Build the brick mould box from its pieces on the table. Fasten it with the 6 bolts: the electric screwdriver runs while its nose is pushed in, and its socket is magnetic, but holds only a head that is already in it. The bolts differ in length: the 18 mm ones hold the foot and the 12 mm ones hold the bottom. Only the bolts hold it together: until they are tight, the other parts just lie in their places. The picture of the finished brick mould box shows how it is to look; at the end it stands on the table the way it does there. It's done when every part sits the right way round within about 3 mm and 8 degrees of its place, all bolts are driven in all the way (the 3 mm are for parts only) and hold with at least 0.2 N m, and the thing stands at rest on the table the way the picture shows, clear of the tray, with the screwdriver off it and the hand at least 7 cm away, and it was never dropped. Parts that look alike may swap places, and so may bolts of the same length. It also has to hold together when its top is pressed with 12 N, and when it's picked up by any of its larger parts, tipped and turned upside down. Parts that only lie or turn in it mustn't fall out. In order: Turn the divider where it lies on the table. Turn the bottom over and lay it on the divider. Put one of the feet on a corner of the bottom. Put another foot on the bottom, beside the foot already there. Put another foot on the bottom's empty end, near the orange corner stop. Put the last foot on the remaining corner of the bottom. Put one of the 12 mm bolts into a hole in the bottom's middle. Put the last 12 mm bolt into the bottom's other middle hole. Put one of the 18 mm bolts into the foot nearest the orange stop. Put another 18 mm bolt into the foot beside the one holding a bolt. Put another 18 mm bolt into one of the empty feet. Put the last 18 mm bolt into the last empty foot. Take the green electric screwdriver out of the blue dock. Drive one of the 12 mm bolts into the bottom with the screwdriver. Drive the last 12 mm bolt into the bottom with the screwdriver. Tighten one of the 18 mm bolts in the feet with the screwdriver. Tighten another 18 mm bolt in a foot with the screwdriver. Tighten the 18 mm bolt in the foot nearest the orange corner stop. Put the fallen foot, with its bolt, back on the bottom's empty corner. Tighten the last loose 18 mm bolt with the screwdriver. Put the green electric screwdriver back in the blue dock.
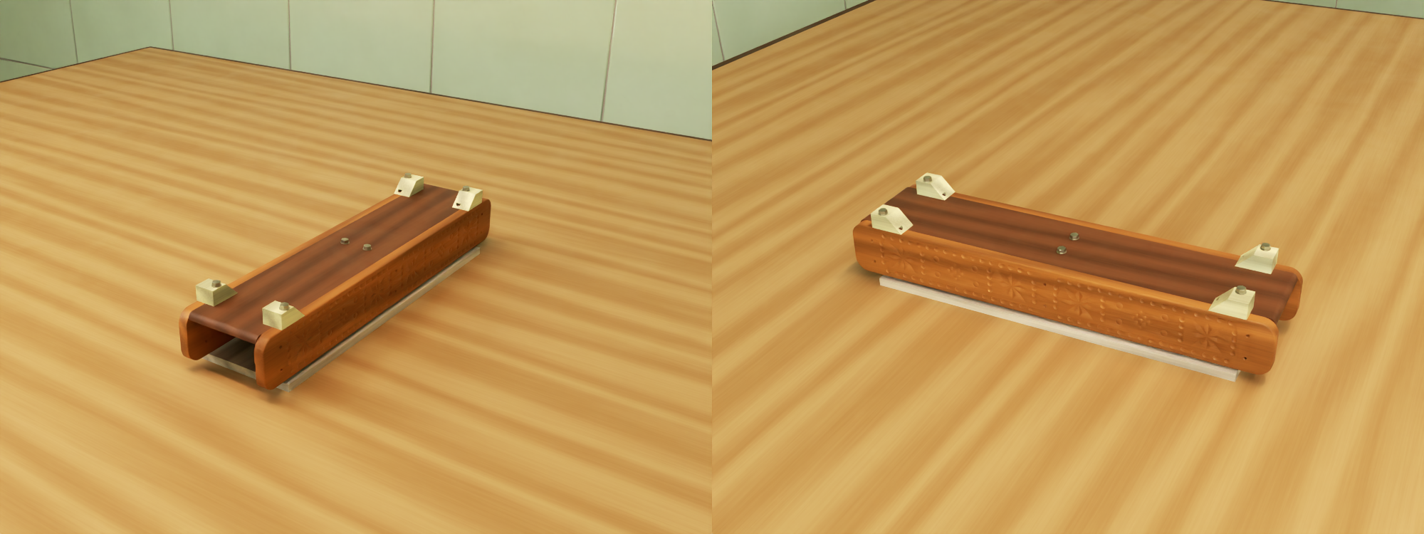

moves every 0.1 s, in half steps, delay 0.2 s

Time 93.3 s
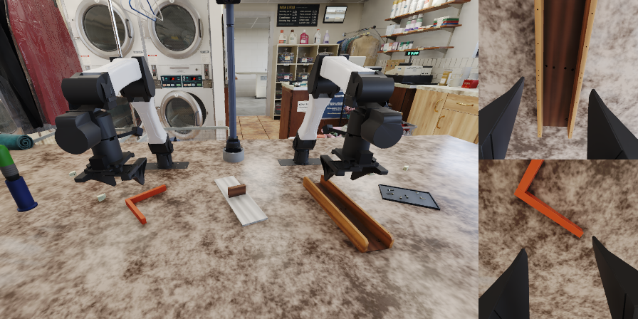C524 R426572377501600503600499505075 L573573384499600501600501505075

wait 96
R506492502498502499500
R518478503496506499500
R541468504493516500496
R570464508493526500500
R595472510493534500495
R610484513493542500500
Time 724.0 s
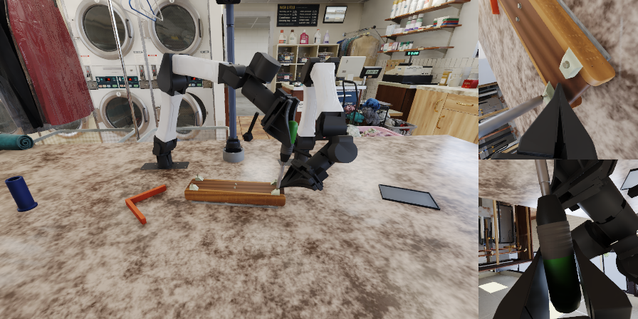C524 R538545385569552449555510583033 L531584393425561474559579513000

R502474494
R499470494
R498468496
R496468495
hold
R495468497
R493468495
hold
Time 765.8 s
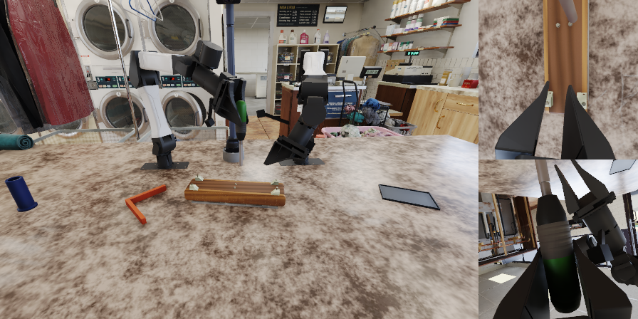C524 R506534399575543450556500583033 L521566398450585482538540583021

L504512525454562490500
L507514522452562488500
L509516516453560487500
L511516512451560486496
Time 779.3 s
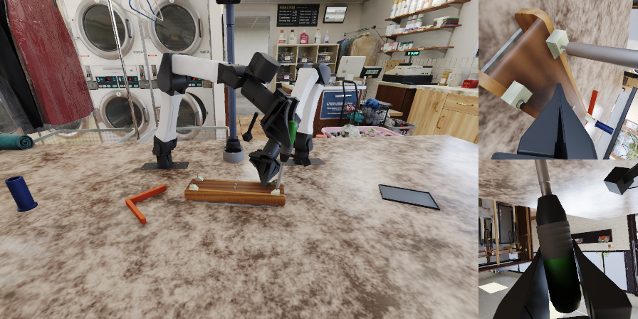C524 R538545384569552449555509583033 L520585394448561440450421464000

hold
hold
hold
hold
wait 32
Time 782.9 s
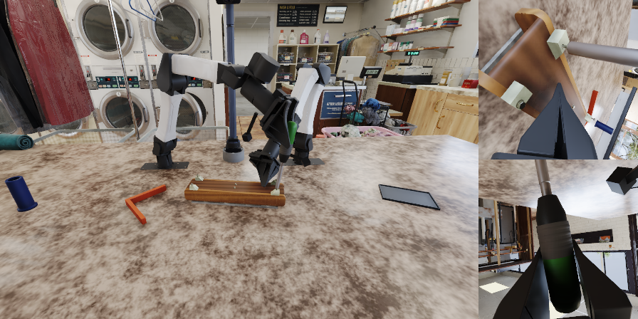C524 R537545384568552449555509583033 L520585394448560440451421464000

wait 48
R497466498
R498464499
R500464500
R498464499494500491500
R498464499
hold
hold
hold
hold
hold
hold
hold
hold
hold
hold
hold
hold
hold
hold
hold
hold
hold
hold
hold
hold
hold
hold
hold
hold
hold
hold
hold
hold
hold
hold
hold
hold
hold
hold
hold
hold
hold
hold
hold
hold
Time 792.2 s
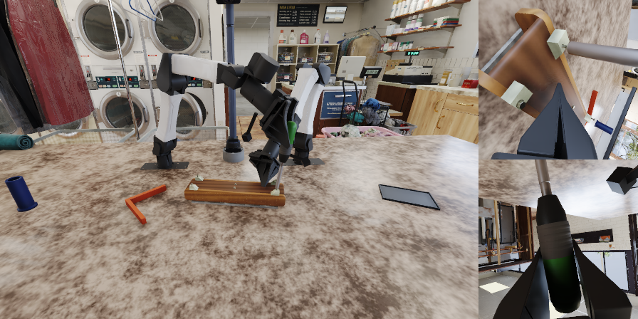C524 R537545384568552449555509583033 L520585394448560440451421464000

hold
hold
hold
hold
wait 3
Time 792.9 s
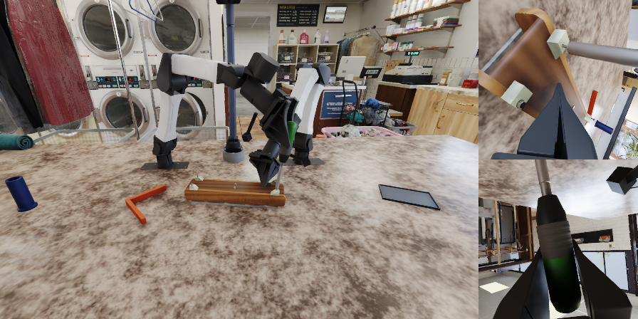C524 R537545384568552449555509583033 L520585394448560440451421464000

hold
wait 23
R496464499495502487500
R490464500494502484500
R487468501495502482500
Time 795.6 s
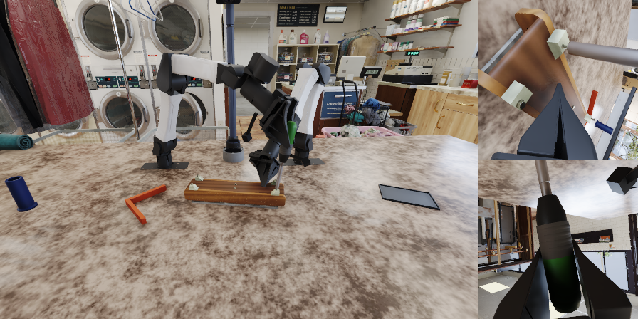C524 R537545384569552449555509583033 L520585394448560440451421464000

R484470499498500482500
R482472497499500480500
R481476496502500480500
R481478496501500481500
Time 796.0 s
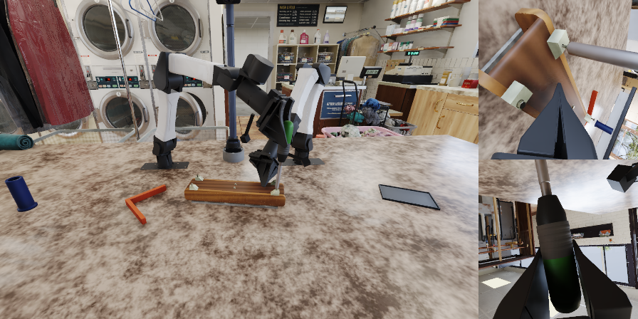C524 R535545384571547449556506583033 L520585394448560440451421464000

R482480497500500483500
R484480499499500484500
R488482496
hold
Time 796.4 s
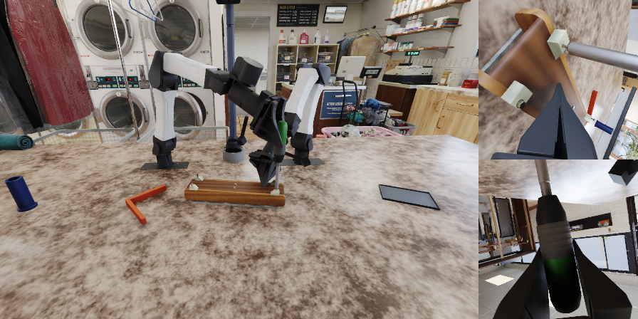C524 R532545384575543449556500583033 L520584394448560440451421464000

hold
hold
hold
hold
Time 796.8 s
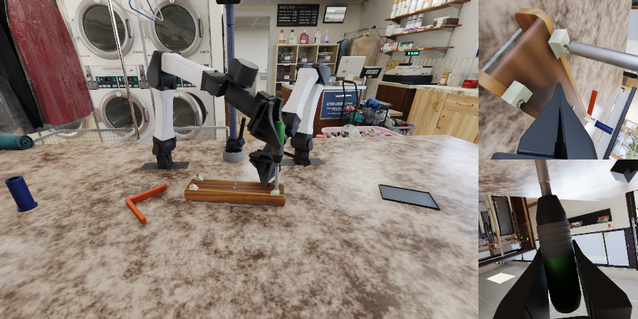C524 R531545383576541449556499583033 L520584394448560440451421464000

hold
hold
hold
hold
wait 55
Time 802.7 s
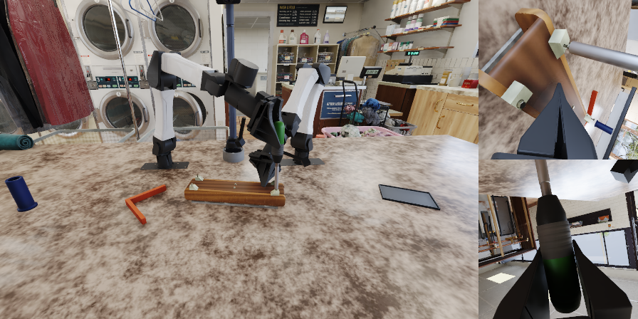C524 R531545383576541449556499583033 L520584394448560440451421464000

hold
hold
hold
hold
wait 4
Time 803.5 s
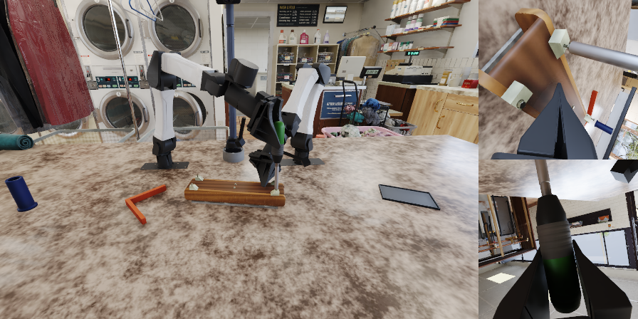C524 R531545383576541449556499583033 L520584394448560440451421464000

hold
hold
hold
hold
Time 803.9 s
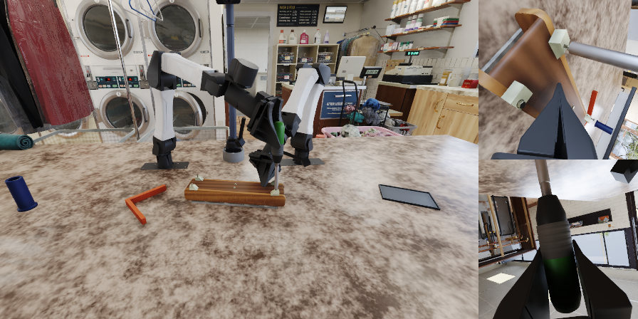C524 R531545383576541449556499583033 L520584394448560440451421464000

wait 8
R498478499
R500472500497500491500
R501466498
R501460498495500487500
R503456500
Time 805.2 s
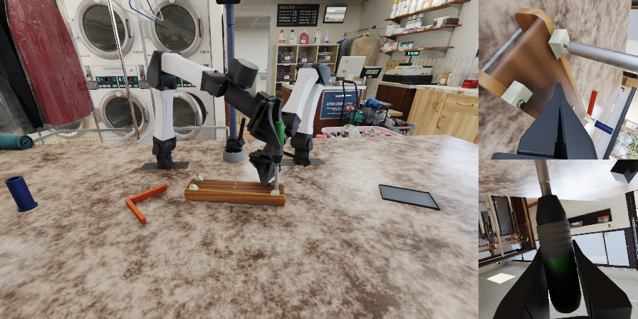C524 R531545383576541449556499583033 L520584394448560440451421464000

R503454500
hold
hold
hold
hold
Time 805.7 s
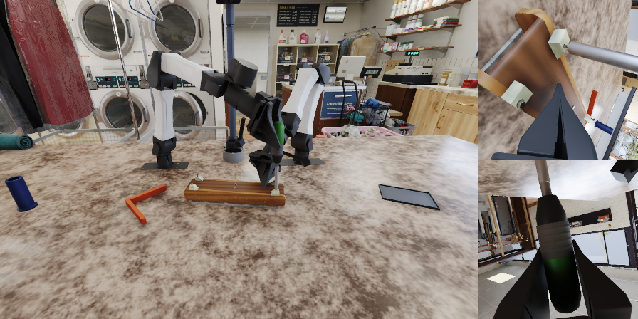C524 R531545383576541449556498583033 L520584394448560440451421464000

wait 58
R504454501
R505456503
R507456505492498487500
R507456505
R507456507
hold
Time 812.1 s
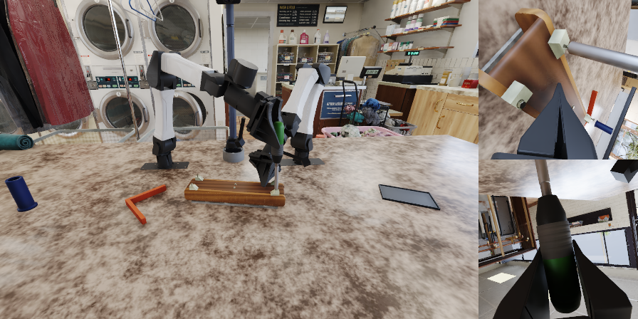C524 R531545384576540449556498583033 L520584394448560440451421464000

R509456509
R509456509494496488500
hold
hold
hold
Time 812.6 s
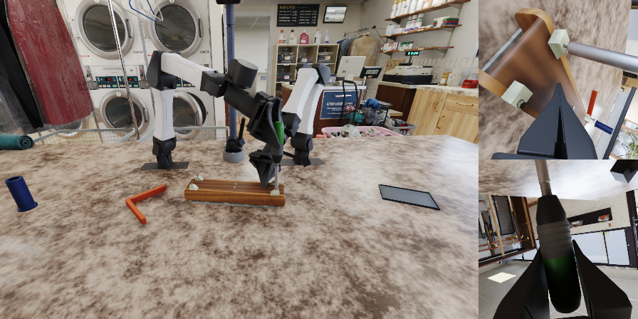C524 R531545384576540449556499583033 L520584394448560440451421464000

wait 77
R507450505492498487500
R506438502490498483500
R504432501488500482500
R504428501487500481500
R504424501
R504422501
R506422499487498481500
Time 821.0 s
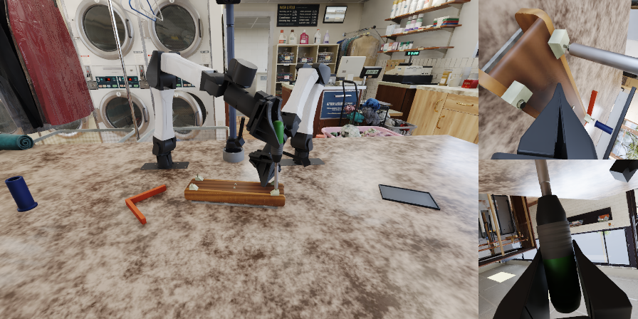C524 R531544384576540449556499583033 L520584394447560439451421464000

hold
hold
R508428499487500481500
hold
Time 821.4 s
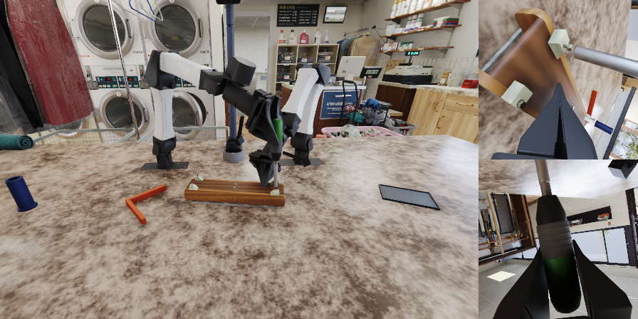C524 R530543384576539449556499583033 L520584394447560439451421464000

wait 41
R507424497 L562628580548500466500
R498410499 L552608565542500471500
R485398504 L541588550533500477500
R464396521488500486500 L528564537524502483500
R444396534489500488500 L518540523515502489500
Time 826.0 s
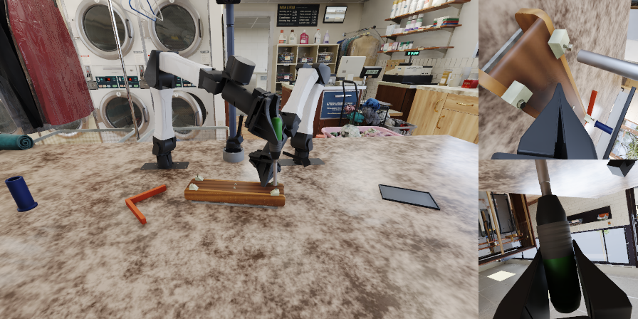C524 R529542384576540449556499583033 L520584394447559439451420465000

R425402548489500488500 L508514510506502495500
R417416557488500489500 L499492502500502500500
R416434558490500490500 L499480502499502502500
R420448552490500493500 L500472500500500500500
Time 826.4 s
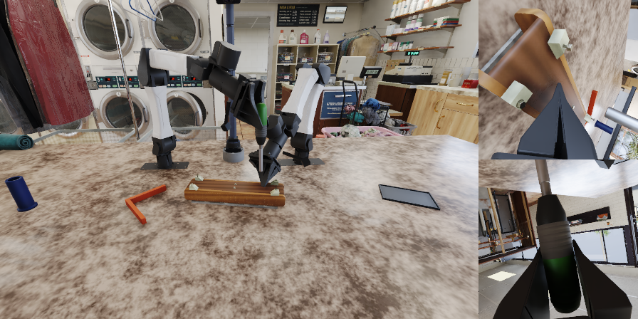C524 R515532394576540449556499583033 L520583393447558438451420466000

R434460546 L499458492506494499500
R446466538491500491500 L499450480516486499514
R462468523491500491500 L502462472532476493508
R476466513 L507482469548470487512
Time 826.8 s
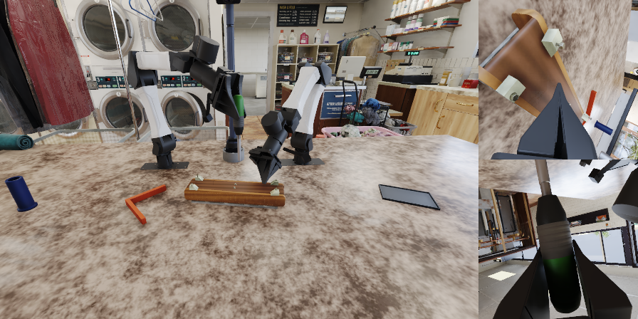C524 R502531403575543450556500583033 L520579392450562440451422460000

R491464503 L512496469556464483500
R498462499 L517502475560460481506
L520498485560458481500
L525494488558458480506
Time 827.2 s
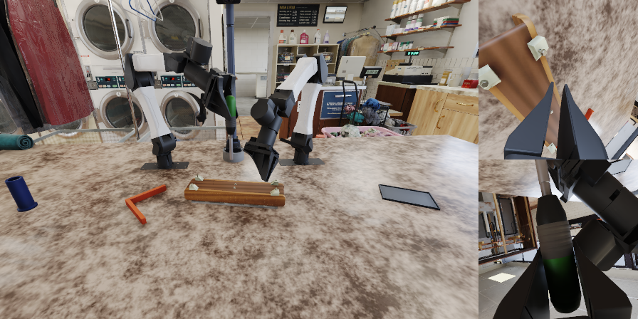C524 R498532406575544450556500583033 L521576387468584456457446428018

L526490491556460478500
L525488493551462479506
L521494498543468481500
L519504501533474484500
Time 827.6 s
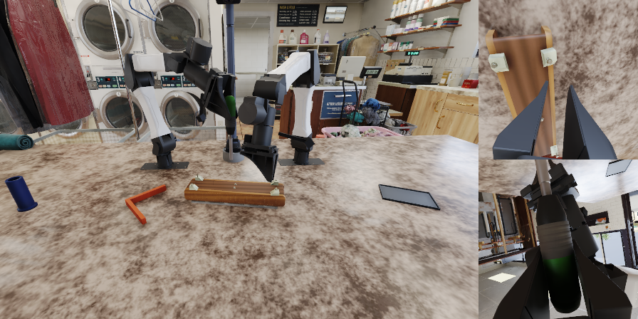C524 R498532406575544450556500583033 L525574385487597480471476407030

L514518505525480488500
L508528506519484494500
L504532505512488496500
L502530501507492500505
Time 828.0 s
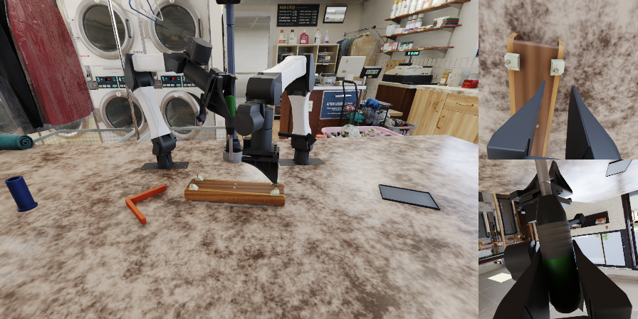C524 R498532406575544450556500583033 L528576386498600499485499401030

L501522498504494501500
L503520502504496501497
hold
hold
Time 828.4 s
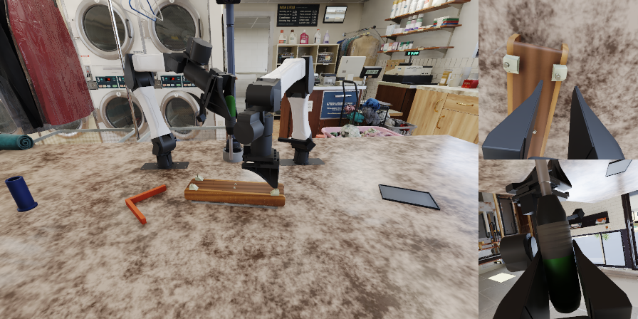C524 R498532406575544450556500583033 L528578386498600501488500401033

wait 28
L502514501
L504520501501496498500
L507528500
L507532500
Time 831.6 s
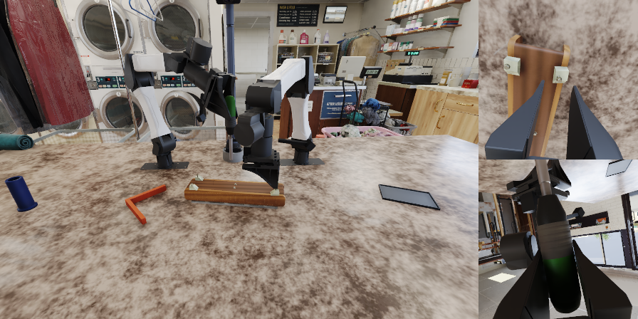C524 R498532406575544450556500583033 L528579386498600501488501401032

L507528497
L507524497
L506524499501498498496
L506524499
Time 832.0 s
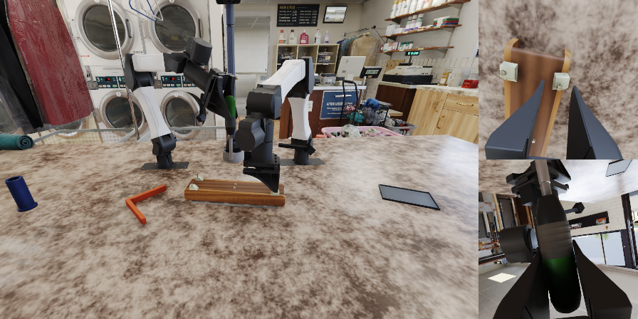C524 R498532406575544450556500583033 L529583386498600501489501401032

L506520499502498497500
L506516499
hold
L506512499501498498472
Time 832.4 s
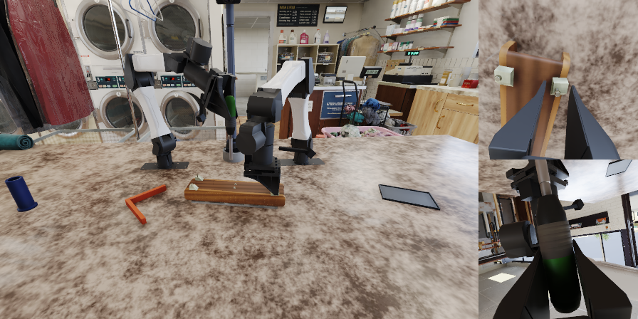C524 R498532406575544450556500583033 L529585386498600501489501401028

hold
hold
hold
hold
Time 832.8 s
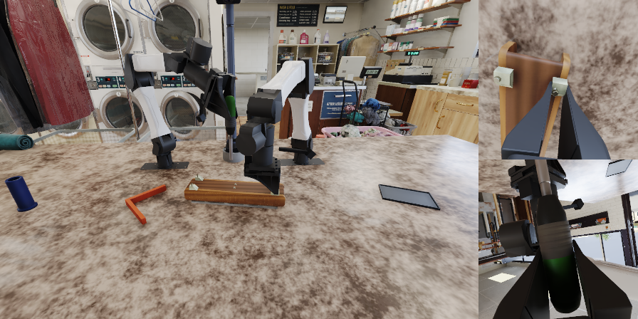C524 R498532406575544450556500583033 L529585386498600501489501401015

hold
L504508501501500498500
L499502502498506499500
L494498501497510500500
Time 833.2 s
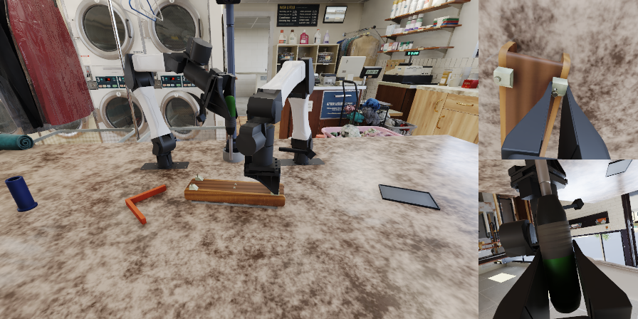C524 R498532406575544450556500583033 L529585386498600501489501401015

L500504497497502500500
L503512495500492500500
L500510497500496500500
L496504499497504500500
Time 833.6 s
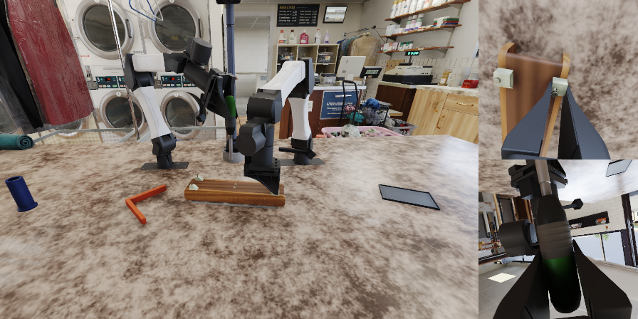C524 R498532406575544450556500583033 L529585386498600501488500401015

L497496498
L499488494496504502515
L499486494
hold
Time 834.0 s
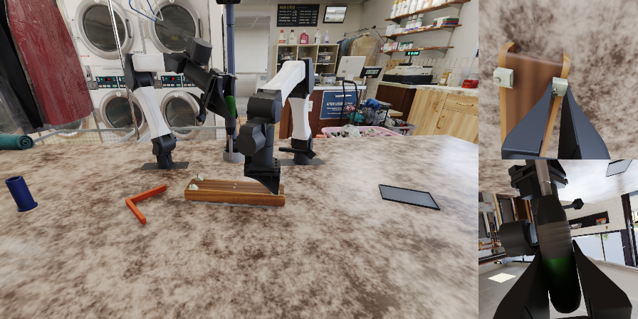C524 R498532406575544450556500583033 L529585386498600500488500401015

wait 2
L498484496
L498482496
L501476496494500501500
L501468496
L502460494
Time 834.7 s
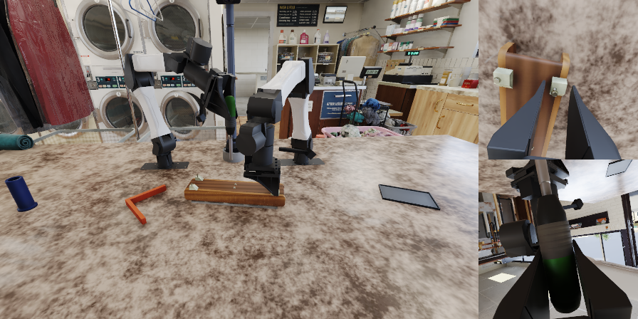C524 R498532406575544450556500583033 L529585386498600501487500401030

L501456496496500502500
L501458496
L502464497
hold
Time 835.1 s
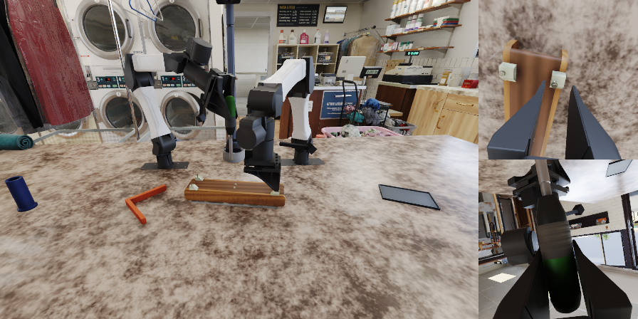C524 R498532406575544450556500583033 L529580385498600500488500401030

hold
L501482496
hold
hold
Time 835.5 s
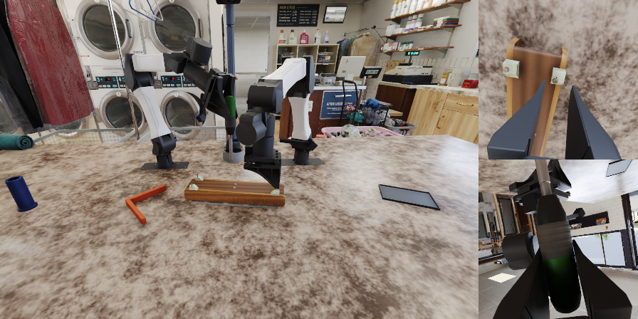C524 R498532406575544450556500583033 L529578386498600500488500401030

hold
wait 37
L502480497
L504474498496500502503
L498470499489506505500
